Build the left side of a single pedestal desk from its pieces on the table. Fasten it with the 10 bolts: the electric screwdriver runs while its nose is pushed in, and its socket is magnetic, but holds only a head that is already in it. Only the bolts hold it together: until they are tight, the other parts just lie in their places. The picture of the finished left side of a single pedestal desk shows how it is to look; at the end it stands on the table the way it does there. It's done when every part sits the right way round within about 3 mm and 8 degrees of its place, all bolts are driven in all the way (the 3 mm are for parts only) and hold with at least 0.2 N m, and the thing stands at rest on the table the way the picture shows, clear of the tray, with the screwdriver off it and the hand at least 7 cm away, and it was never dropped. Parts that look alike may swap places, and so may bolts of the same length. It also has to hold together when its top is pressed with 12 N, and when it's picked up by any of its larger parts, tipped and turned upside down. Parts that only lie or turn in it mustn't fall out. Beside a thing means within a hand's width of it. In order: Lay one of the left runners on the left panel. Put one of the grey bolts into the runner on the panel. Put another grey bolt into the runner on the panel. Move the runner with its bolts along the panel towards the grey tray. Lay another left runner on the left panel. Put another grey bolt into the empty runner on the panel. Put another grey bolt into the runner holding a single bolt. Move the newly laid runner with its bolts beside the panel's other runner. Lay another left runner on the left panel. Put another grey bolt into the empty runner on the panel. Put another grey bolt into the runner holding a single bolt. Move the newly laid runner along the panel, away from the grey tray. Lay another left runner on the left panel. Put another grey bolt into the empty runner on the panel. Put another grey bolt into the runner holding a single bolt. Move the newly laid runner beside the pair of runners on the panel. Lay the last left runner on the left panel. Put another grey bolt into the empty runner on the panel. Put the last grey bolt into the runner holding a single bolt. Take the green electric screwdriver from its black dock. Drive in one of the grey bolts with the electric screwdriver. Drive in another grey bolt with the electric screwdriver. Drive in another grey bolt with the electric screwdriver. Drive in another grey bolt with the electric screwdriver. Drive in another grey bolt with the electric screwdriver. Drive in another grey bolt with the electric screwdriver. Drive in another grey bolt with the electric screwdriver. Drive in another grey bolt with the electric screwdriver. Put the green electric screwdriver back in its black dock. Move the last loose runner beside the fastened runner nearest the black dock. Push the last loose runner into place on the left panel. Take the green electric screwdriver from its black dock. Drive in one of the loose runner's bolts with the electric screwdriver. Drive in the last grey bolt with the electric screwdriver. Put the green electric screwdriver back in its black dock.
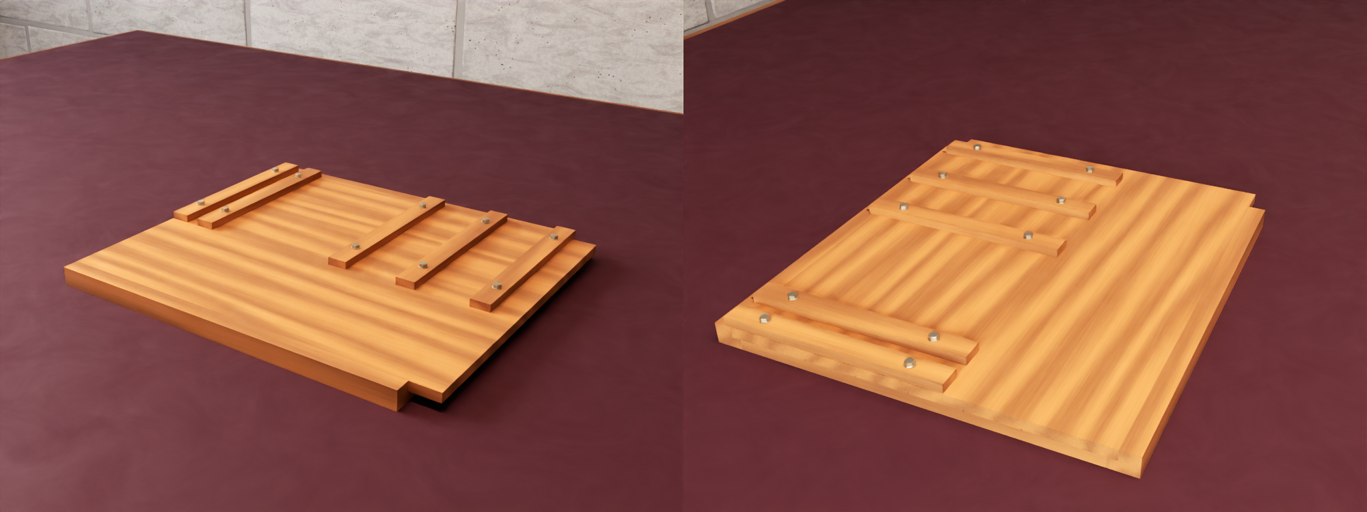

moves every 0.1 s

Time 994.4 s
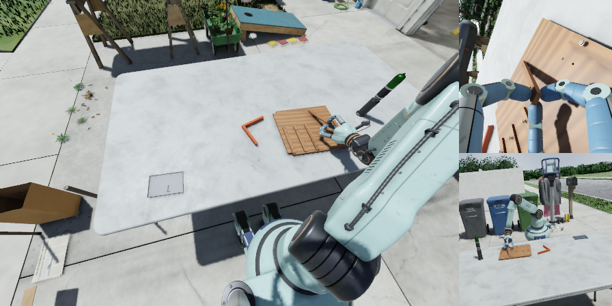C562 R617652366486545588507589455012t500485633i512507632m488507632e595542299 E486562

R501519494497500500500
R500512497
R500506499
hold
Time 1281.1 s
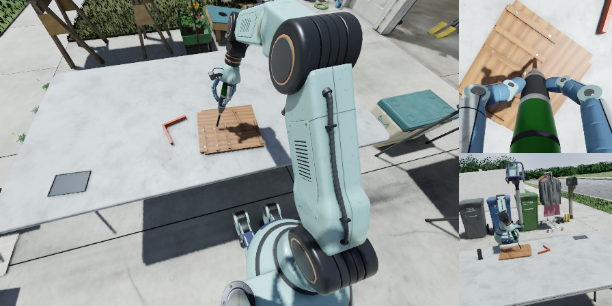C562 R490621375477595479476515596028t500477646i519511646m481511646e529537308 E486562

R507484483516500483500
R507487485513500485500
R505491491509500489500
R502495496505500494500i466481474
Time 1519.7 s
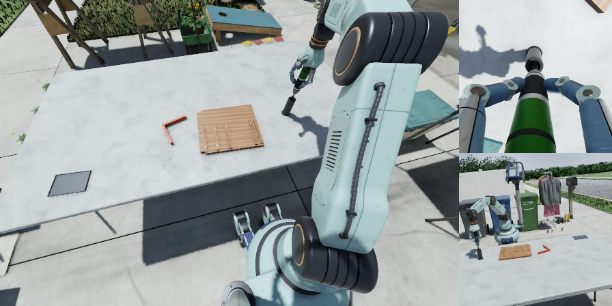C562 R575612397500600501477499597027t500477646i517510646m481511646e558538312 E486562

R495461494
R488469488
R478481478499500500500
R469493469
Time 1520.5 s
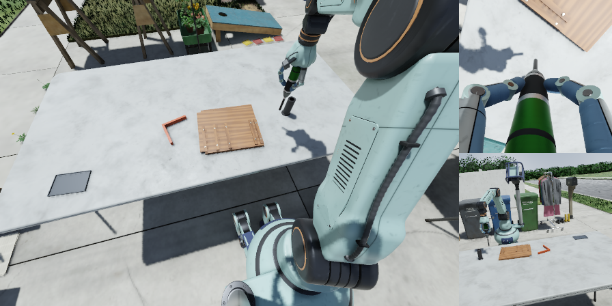C562 R554603376500600501477499597027t500477646i517510646m481511646e548519291 E486562

R465517464
R465517463
R467517464
R468516466
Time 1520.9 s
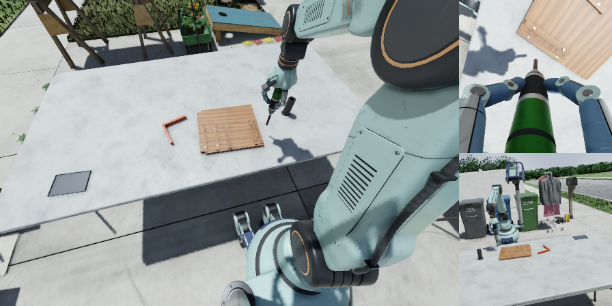C562 R539611360500600501477499597027t500477646i517510646m481511646e543513280 E486562

R475512474
R483508483
R492503492
R498500497
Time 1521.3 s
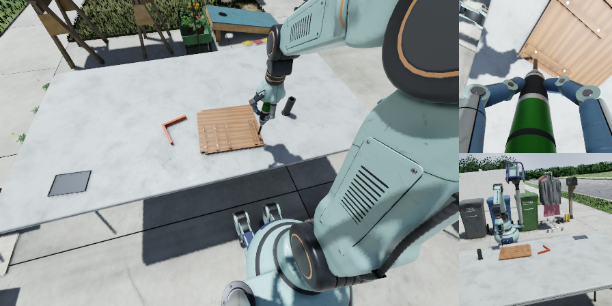C562 R531615352500600501477499597027t500477646i517510646m481511646e542511275 E486562

hold
hold
hold
Ri469480475
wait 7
Rt499530483
Rt499530483
Rt499530483
Rt499530484
Rt499530484
Rt499530484
Rt499530483
Rt499530483
Rt499530483
Rt499530484
Rt499530484
Rt499530483m533478474
Rt499530483
Rt499530483
Rt499530483
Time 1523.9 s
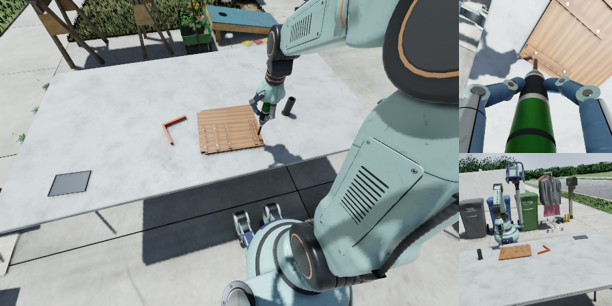C562 R531615351500600500477500597027t500477646i517510646m481511646e542511275 E486562

Rt499530483
Rt499530484
Rt499530484
Rt499530484
Rt499530483i470480475
Rt499530483
Rt499530484
Rt499530484
Rt499530484m533477474
Rt499530484
Rt499530484
Rt499530484
Rt499530484i470480476
Rt499530484
Rt499530484
Rt499530484
Rt499530484
Rt499530484
R499499500t499530484
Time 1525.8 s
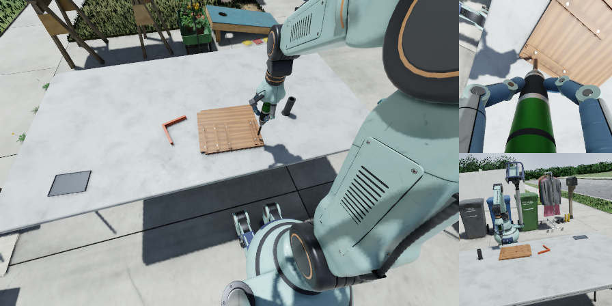C562 R531615351500600500477500597027t500477646i517510646m481511646e542511275 E486562

R498501499499500500500t499530484
R496502497t499530484
R495504496t499530484
R495505496499500501500t499530484
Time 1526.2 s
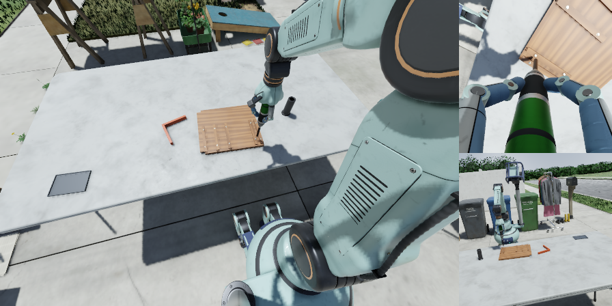C562 R529617350500600499477500597027t500477646i517510646m481511646e541511276 E486562

R497505498t499530484
R499504500t499530484
R499502500t499530483
R500501499t499530483
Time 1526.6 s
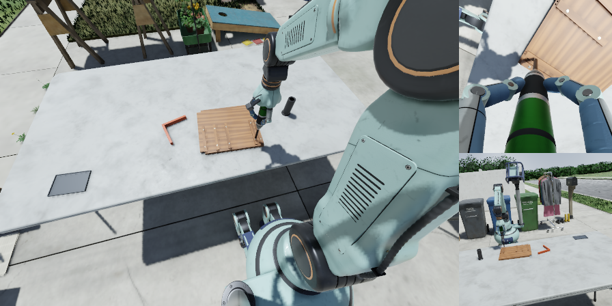C562 R528619350499600498477501597027t500477646i517510646m481511646e541512277 E486562

Rt499530483
R500499500t499529483
Rt499529484m533477473
Rt499530483
Rt499530483
Rt499529484
Rt499529484
Rt499529483
Rt499530483
Rt499530483
Rt499529484
Rt499529484
Rt499529484
Rt499530483
Rt499530483
Rt499529484i470481477
Rt499529484
Rt499529484
Rt499530483
Rt499530483m533476473
Rt499529484
Rt499529484
Rt499529484
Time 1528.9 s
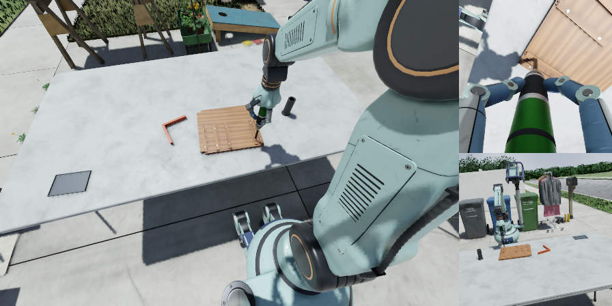C562 R528619350499600498477501597027t500477646i517510646m481511646e541512277 E486562

Rt499529484
Rt499529484
Rt499529484
Rt499529484
Rt499529484
Rt499529484
Rt499529484
Rt499529484
Rt499529484
Rt499529484
Rt499529484
Rt499529484
Rt499529484
Rt499529484
Rt499529484
Rt499529484
Rt499529484i471481477
Rt499529484
Rt499529484
Rt499529484
Rt499529484
Rt499529484
Rt499529484
Rt499529484
R501499500t499529484
R501500500t499529484
R501500500t499529484
R501500500t499529484
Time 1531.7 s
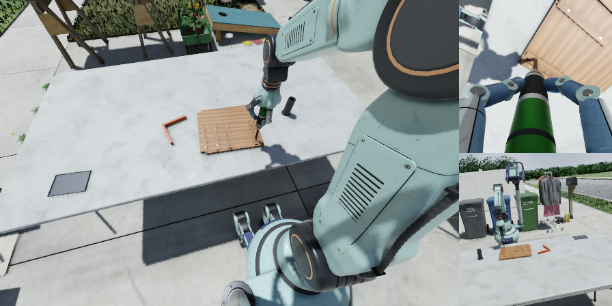C562 R529620350499600498477501597027t500477646i517510646m481511646e541512277 E486562

Rt499529484
R500499500t499529484
Rt499529484
Rt499529484
Rt499529484
Rt499529484
Rt499529484i471481478
Rt499529484
Rt499529484
Rt499529484
Rt499529484
Rt499529484
Rt499529484
Rt499529484m533476472
Rt499529484
Rt499529484
Rt499529484
Rt499529484
Rt499529484
Rt499529484
Rt499529484
Rt499529484
Rt499529484
Rt499529484
Rt499529484
Rt499529484
Rt499529484
Rt499529484
Rt499529484
Rt499529484
Rt499529484
Rt499529484
Rt499529484
Rt499529484
Rt499529484i472482478
Rt499529484
Rt499529484
Rt499529484
Rt499529484
Rt499529484
R500499500t499529484
R500500500t499529484
R500501500t499529484
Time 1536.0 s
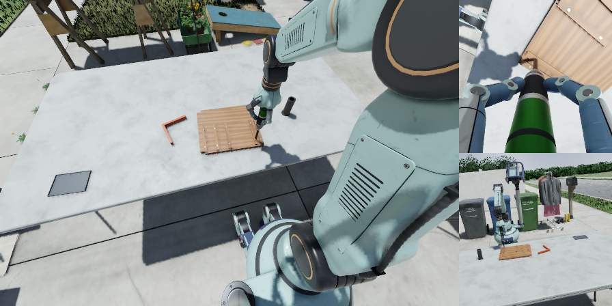C562 R529620350499600499477501597027t500477646i517510646m481511646e541512277 E486562

R500501500t499529484
R500501500t499529484
R500502500t499529484
Rt499529484
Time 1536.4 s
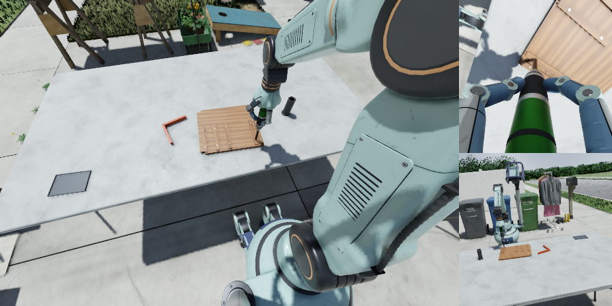C562 R529621350499600498477501597027t500477646i517510646m481510646e541512278 E486562

Rt499529484i472482479
Rt499529484
R499500500t499529484
Rt499529484
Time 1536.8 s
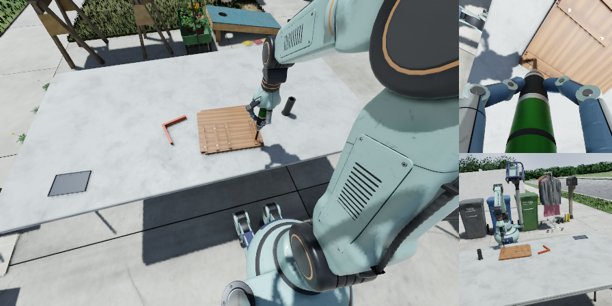C562 R528621350499600498477502597027t500477646i517510646m481510646e541512278 E486562

R500500500t498529484
Rt498529484m534476472
Rt498529484
Rt498529484
Rt498529484
Rt498529484
Rt498529484
Rt498529484
Rt498529484
Rt498529484
Rt498529484
Rt498529484
Rt498529484
Rt498529484
Rt498529484
Rt498529484
Rt498529484
Rt498529484
Rt498529484i473482479
Rt498529484
Rt498529484
Rt498529484
Rt498529484
Rt498529484
Rt498529484
Rt498529484
Rt498529484
Rt498529484
Rt498529484
Rt498529484
Rt498529484
Rt498529484
Rt498529484
Rt498529484
Rt498529484
Rt498529484
Rt498529484
Rt498529484
Rt498529484
Rt498529484
Rt498529484
R500501500t498529484
Rt498529484
R500503499t498529484i473482480
R500504499t498529484
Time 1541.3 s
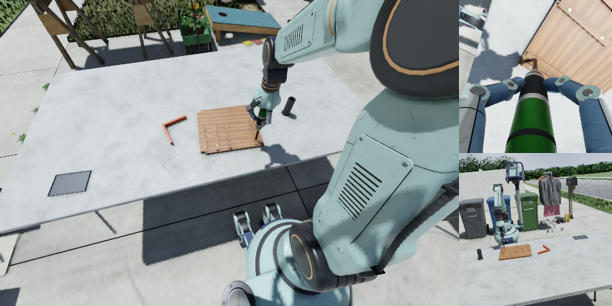C562 R529621350499600498477501597027t500477646i517509646m481510646e541512278 E486562

R500505500t498529484m533476473
R500505500t498529484
R500505500t498529484m533476472
R500506500t498529484
